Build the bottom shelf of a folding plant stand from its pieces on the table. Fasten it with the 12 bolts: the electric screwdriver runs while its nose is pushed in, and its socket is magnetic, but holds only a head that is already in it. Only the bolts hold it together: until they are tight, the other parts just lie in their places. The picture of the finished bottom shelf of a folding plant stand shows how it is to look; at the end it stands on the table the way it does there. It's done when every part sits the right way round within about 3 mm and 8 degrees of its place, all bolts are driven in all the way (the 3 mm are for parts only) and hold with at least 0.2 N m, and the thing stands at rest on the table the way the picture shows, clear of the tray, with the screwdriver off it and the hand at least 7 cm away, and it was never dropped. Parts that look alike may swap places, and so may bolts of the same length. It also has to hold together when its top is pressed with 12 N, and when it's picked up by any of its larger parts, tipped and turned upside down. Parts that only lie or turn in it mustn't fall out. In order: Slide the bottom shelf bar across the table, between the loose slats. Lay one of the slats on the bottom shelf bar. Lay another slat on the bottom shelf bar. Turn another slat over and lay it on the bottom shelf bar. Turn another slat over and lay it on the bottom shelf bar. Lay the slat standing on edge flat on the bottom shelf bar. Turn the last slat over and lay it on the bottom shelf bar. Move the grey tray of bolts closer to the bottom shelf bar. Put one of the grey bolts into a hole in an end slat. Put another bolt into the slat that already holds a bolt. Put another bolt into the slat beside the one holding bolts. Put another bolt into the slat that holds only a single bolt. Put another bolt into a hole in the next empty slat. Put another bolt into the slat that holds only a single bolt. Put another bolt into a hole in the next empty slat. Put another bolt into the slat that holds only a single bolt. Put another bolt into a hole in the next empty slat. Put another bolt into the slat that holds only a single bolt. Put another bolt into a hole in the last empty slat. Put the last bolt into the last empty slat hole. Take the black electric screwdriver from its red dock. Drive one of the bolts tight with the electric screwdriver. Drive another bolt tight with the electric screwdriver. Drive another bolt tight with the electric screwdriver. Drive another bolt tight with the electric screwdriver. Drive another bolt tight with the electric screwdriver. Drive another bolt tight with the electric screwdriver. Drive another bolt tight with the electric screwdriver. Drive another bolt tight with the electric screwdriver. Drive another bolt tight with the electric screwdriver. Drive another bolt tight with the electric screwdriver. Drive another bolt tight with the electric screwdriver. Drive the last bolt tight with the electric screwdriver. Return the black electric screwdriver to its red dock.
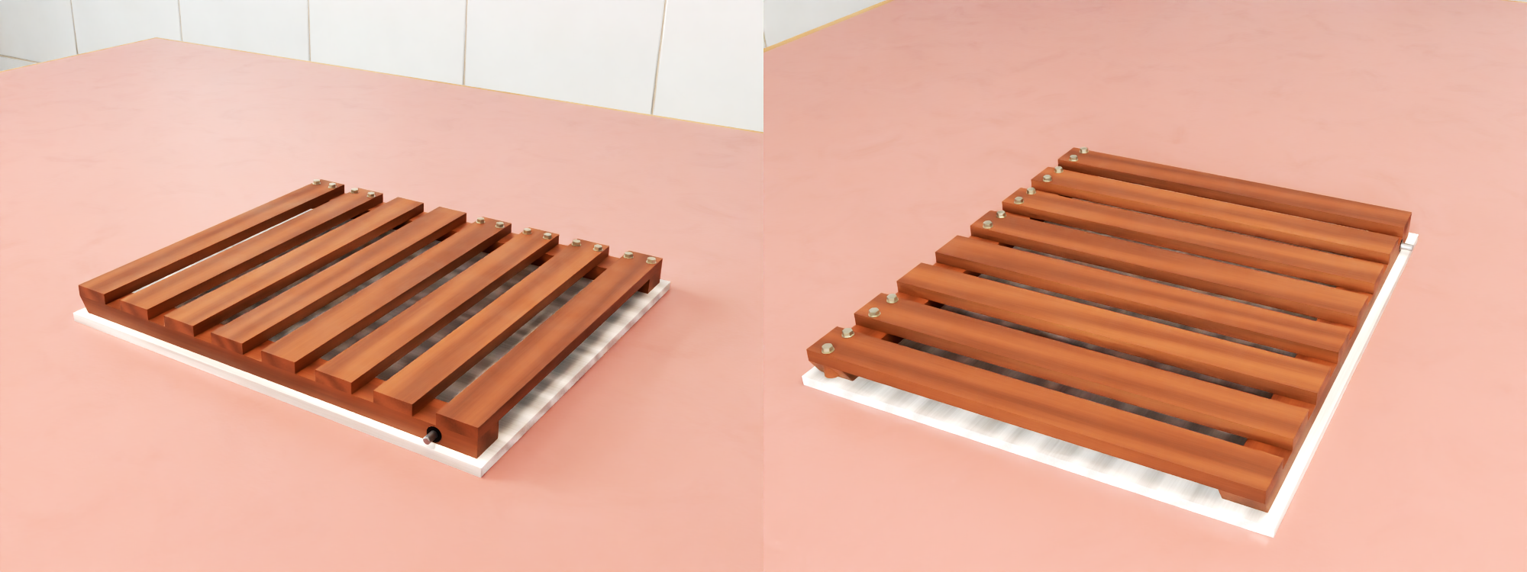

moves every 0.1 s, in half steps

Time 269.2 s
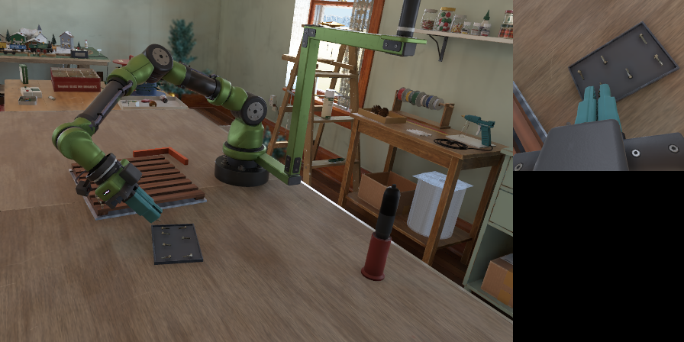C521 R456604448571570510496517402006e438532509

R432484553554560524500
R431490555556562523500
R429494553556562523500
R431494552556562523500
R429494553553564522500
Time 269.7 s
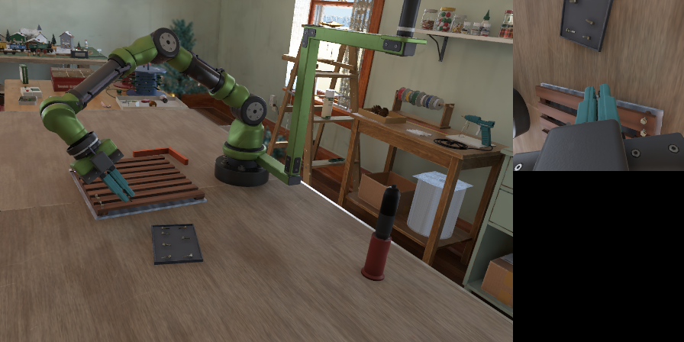C521 R434601464558581511435554447006e441522515

R431494555553564522500
R431492555553564522500
R431494555551566521500
R431494555550566522500
R432494556550566522500
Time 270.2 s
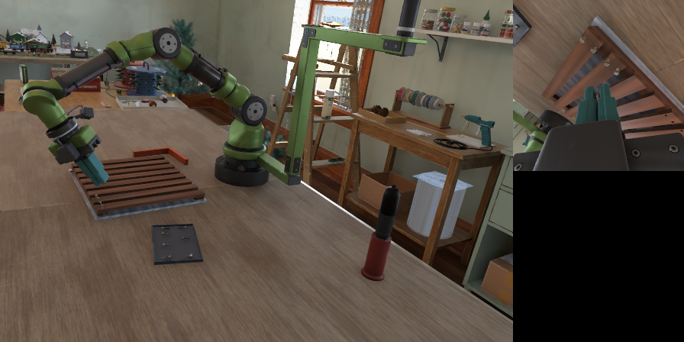C521 R415599478549585518413545523006e442520515

R434492558550566519500
R434494558550566519500
R435498554549564521500
R443510547543556520500
R454522539535544517500
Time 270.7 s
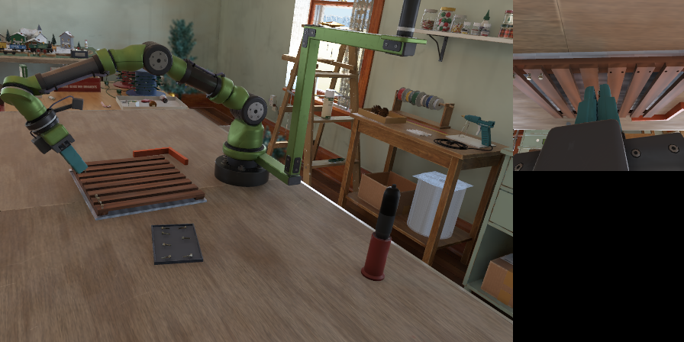C521 R398599492546585528439507579006e438529512

R473530524521526508500
R490532509508510503500
R497522503
hold
hold
hold
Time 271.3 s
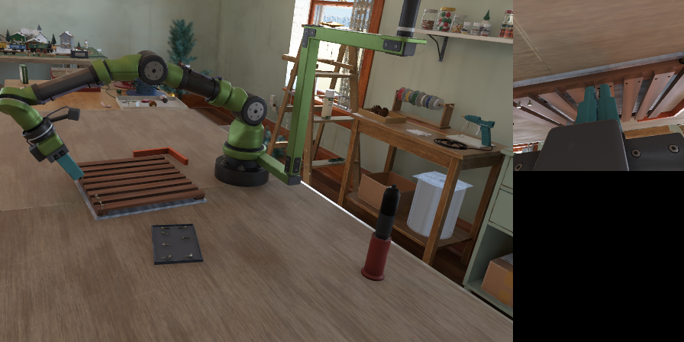C521 R396605494545584530446500584006e436535512

hold
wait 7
R504504502
R510506505
R511506506
R510506505
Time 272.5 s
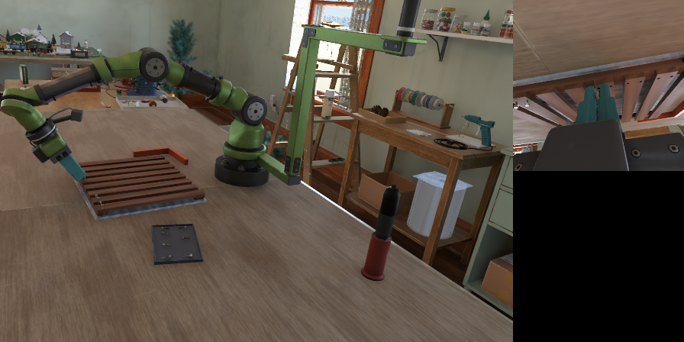C521 R397606495545584530446500584006e437532512

R506506503
R501506501
R500508500
R500508500
R500506500
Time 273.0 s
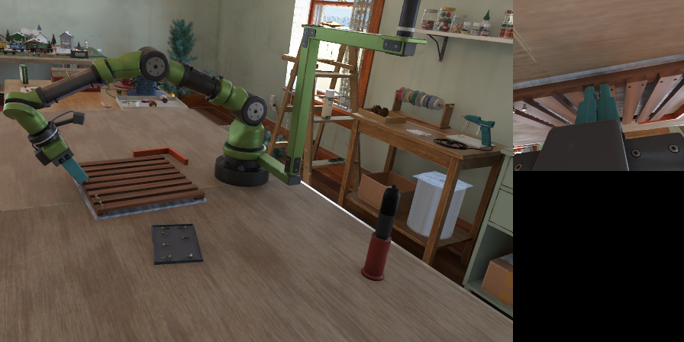C521 R398607496545584530446500584006e437532512

R500504500
R500504500
hold
hold
hold
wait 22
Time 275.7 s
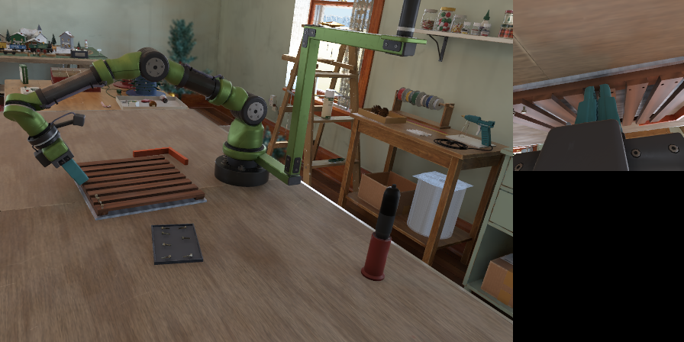C521 R398608496545584530446500584006e436533512

hold
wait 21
R500500500500500500515
R500500500500500500504
hold
hold
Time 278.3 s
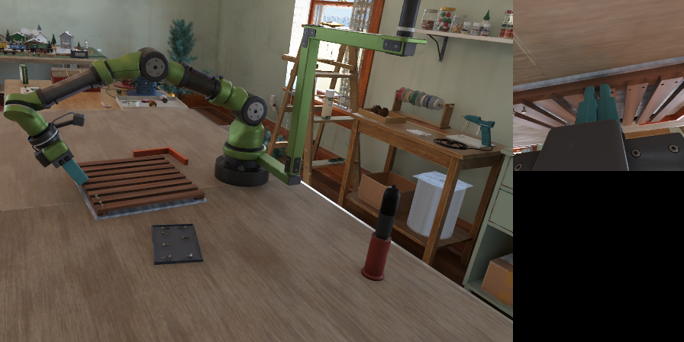C521 R398608496545584530446500584010e436533512

hold
hold
hold
hold
R500494500
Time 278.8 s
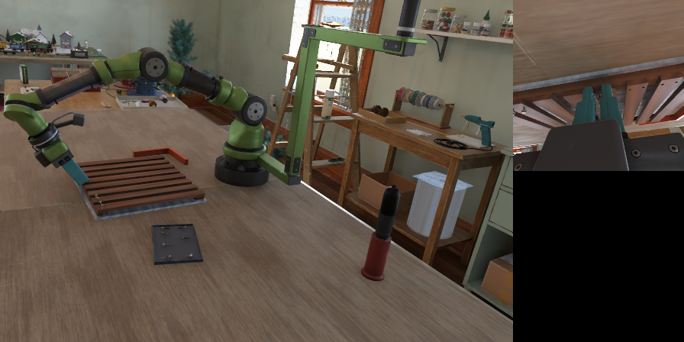C521 R398608496545584530446500584010e436533512

R497474497
R503456489494494497500
R527458467479470489500
R553470449464448481505
R571484441454436477500
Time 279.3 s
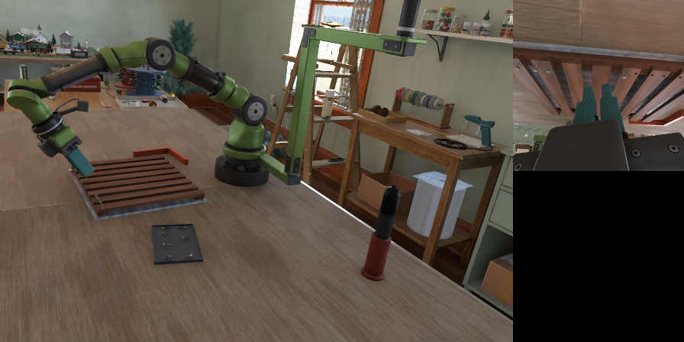C521 R405599488546585526426521565010e440526512

R578496440450430475500
R582500439450428475500
R584500440450430475497
R583500443450430475500
R583498446450430475500
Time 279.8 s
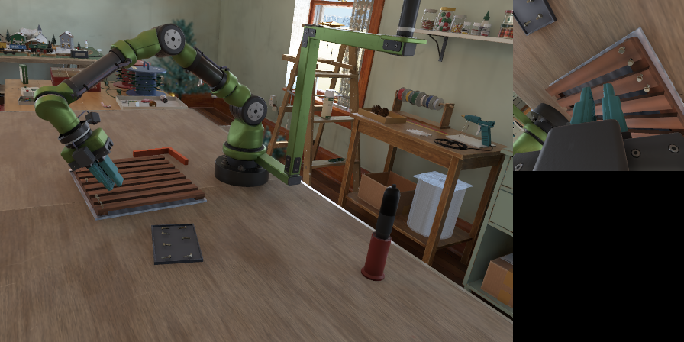C521 R428599472552583519417554489012e445518514

R583498446449430473500
R582500447448430472500
R582500450448430472500
R580500451448432472500
R577500451448432472500
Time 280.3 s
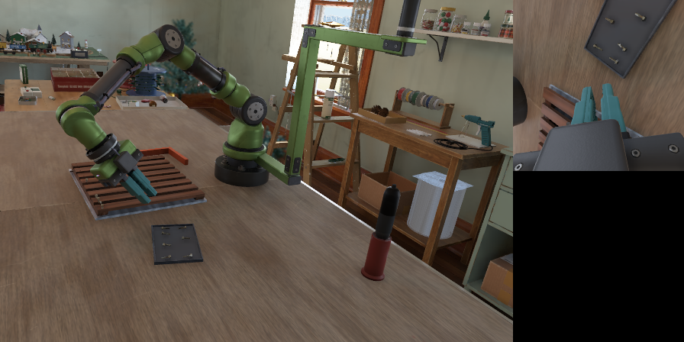C521 R451599459562577518463548420012e444520512

R576500453446434471500
R576502453445436469500
R573508455448438469500
R563522462455446474500
R547534471464460478500
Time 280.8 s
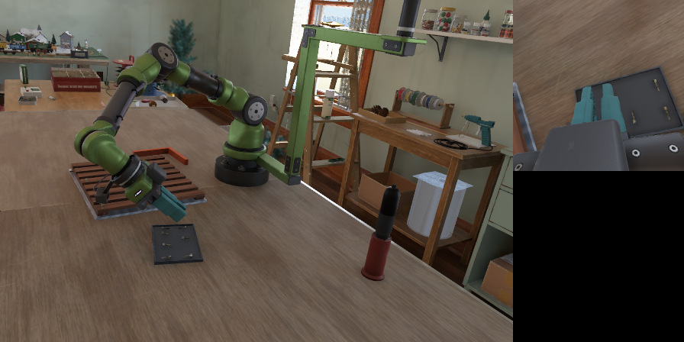C521 R470602448571567522523507403012e442530506

R525540483479478486500
R506536495
R500522500
hold
hold
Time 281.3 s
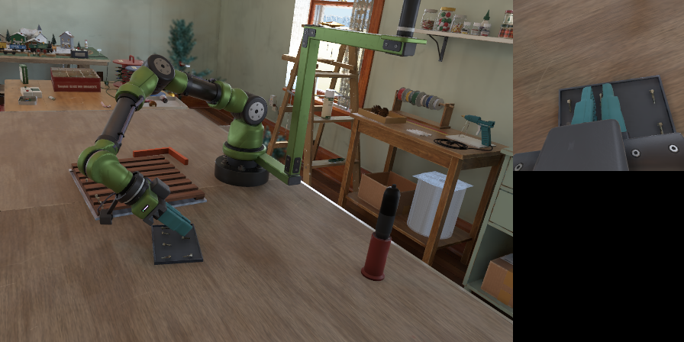C521 R472608446572565523529500404012e441537503

hold
hold
hold
hold
hold
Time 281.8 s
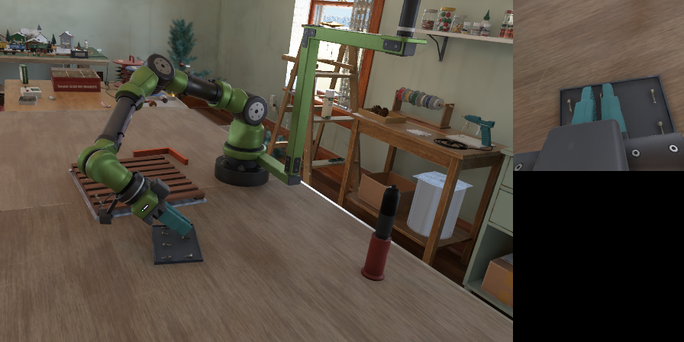C521 R472608446572565522529500404012e441537503

hold
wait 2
R500504500
R501510499
R501514499
R500514500
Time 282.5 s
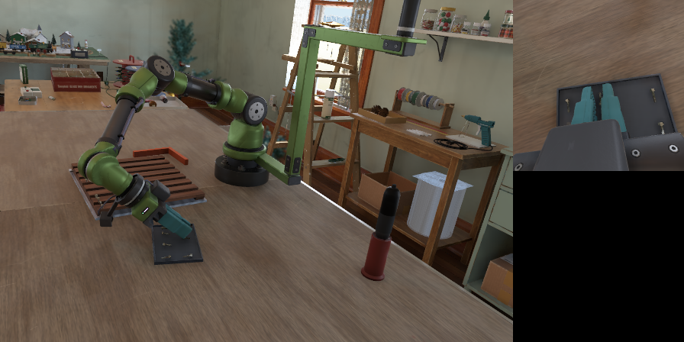C521 R472610446572566522529500404012e441538502

R500512500
R500510500
R500506500
R500502500500500500488
R500502500
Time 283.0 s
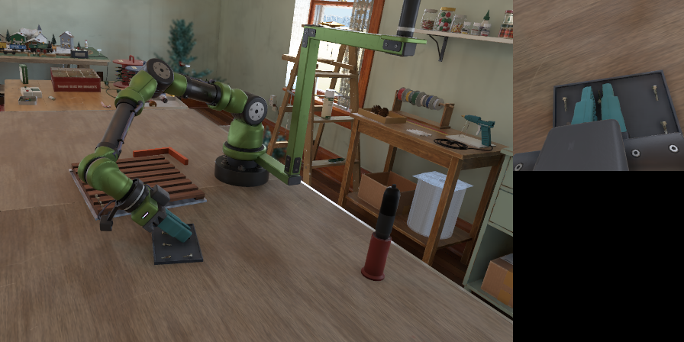C521 R472612446572565522529500404012e441539502

hold
hold
hold
hold
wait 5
R497490503
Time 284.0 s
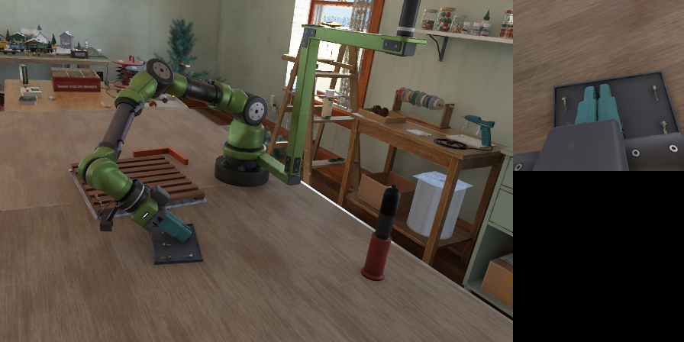C521 R472612446572565522529500404006e441540502

R494468505503504503500
R480454513514518509500
R452458533533540519500
R428470549548556524500
R420482554554566527500
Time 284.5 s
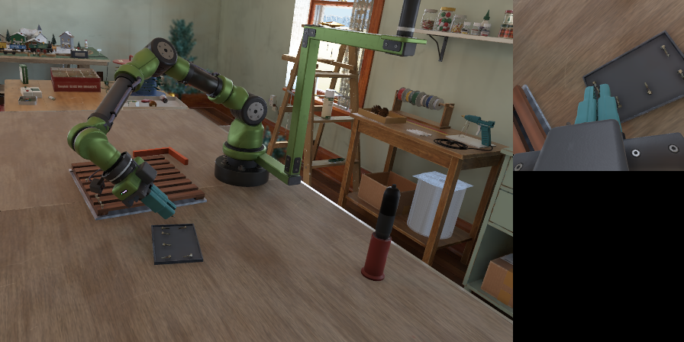C521 R460603454568571517495529404006e441528509

R417490554557568527500
R417492554555570525500
R418492553554570524500
R420494554556570523500
R420494554556572523500
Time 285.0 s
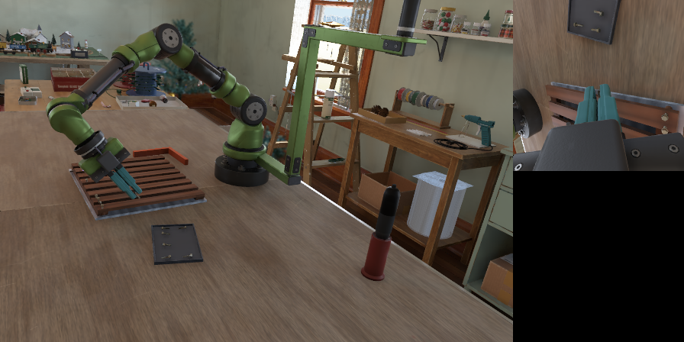C521 R437601468560579513433559455006e443519516

R420494554554572521500
R420494554553572520500
R421494556553574520500
R422494557553574520500
R422494557553574520500
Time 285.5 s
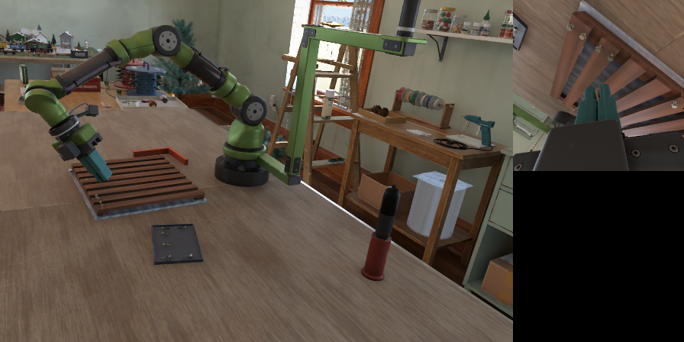C521 R415599483554583514419546538006e442519517

R422494557552574518500
R422496557552574518500
R425502554549572515500
R434512546545564513500
R452524536533546510500
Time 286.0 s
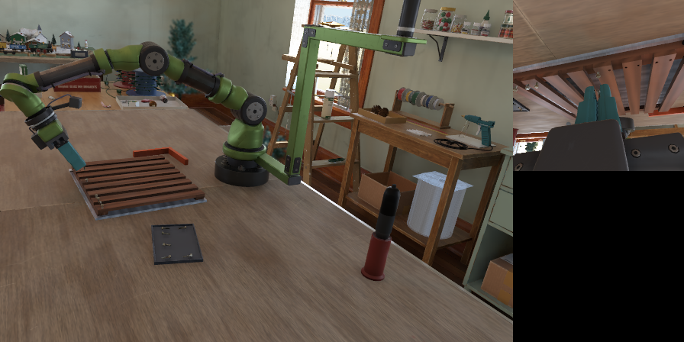C521 R395600497551584518460505591006e436530516

R474534519517524506500
R490532507506508503500
R497518503501502501500
hold
hold
hold
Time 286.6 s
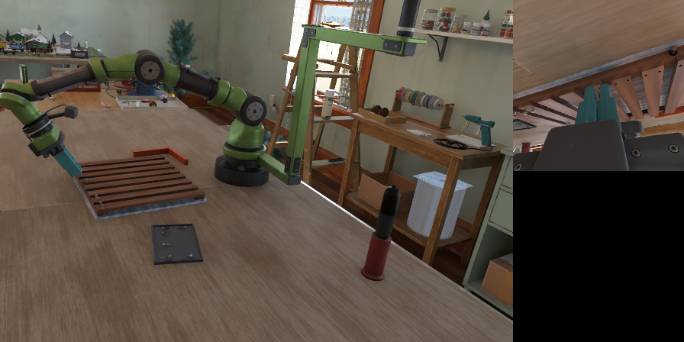C521 R393605498551584518466500594006e433535516

hold
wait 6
R504502502
R510506505
R511506503
R508504503
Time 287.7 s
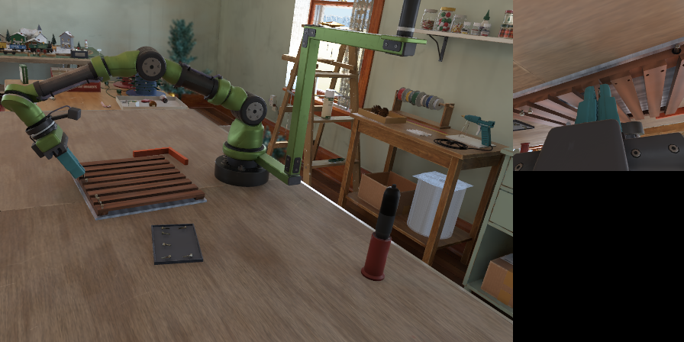C521 R395606499551584518466500594006e434533516

R506504503
R503506503
R500506500
R500508500
R500506500
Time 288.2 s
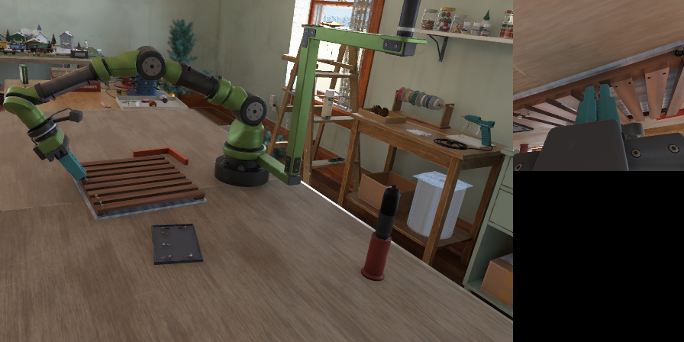C521 R395607500551584518466500594006e434533516

R500506500
hold
hold
hold
hold
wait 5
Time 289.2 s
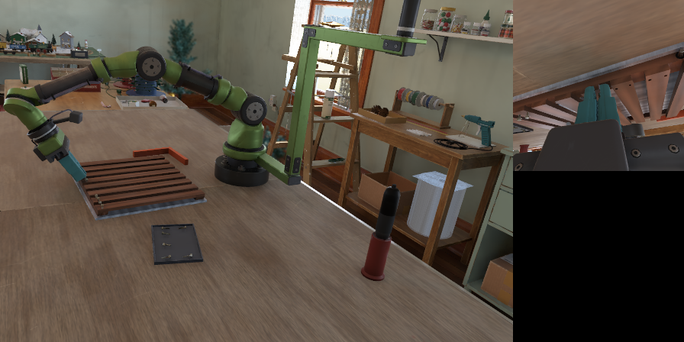C521 R395608500551584518466500594006e434533516

hold
hold
R500500500500500500514
R500500500500500500504
hold
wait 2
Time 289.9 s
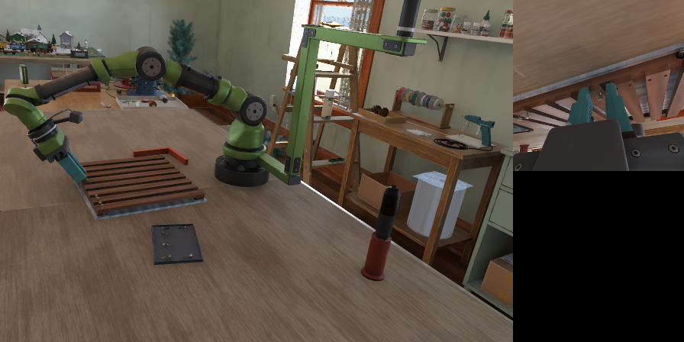C521 R395608500551584518466500594020e434533516

hold
hold
hold
hold
R499484499
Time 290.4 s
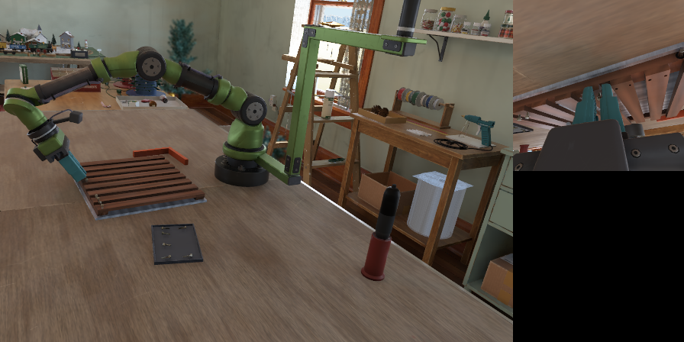C521 R395608500551584518466500594010e434533516

R497460494497498500500
R514454477485478495500
R538466455467452490505
R558482442454436485500
R565494438450428483500
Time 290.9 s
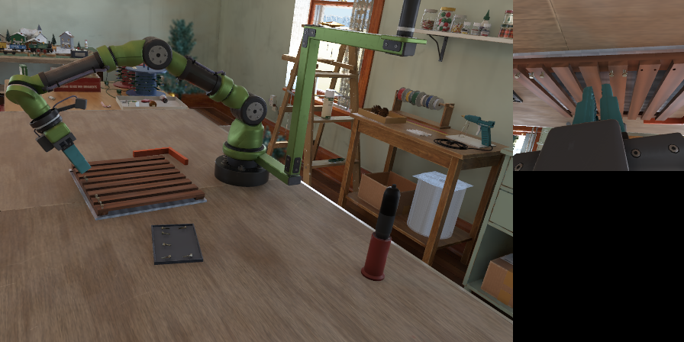C521 R403599491552584515441522577010e438525517

R570500437447426483500
R571500438446428482497
R572500440446428482500
R571500441444428483500
R571498444444428483500
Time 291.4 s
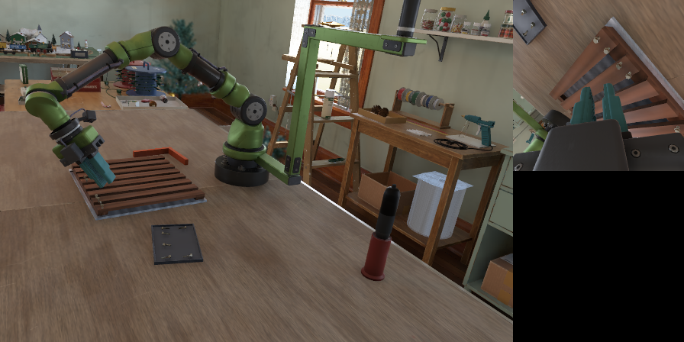C521 R422599475557582510418557503012e441520517

R571498447444430483500
R572498448444430483500
R572498448444430480500
R570500450443432479500
R569500454441432480500
